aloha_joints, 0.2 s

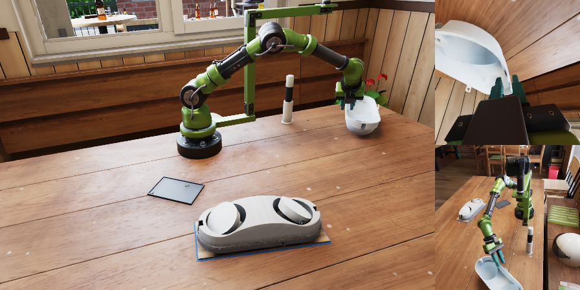R joints -59 50 25 71 4 55 82, 63 593 100, -43 39 -81, -59 -80 -7, 22. Camera 967 -203 556, -84 24 -49, 30 95 -5
[-1.027, 0.874, 0.428, 1.245, 0.066, 0.956, 1.431, 0.23]

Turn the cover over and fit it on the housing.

[-1.011, 0.889, 0.464, 1.242, 0.029, 0.944, 1.457, 0.23]
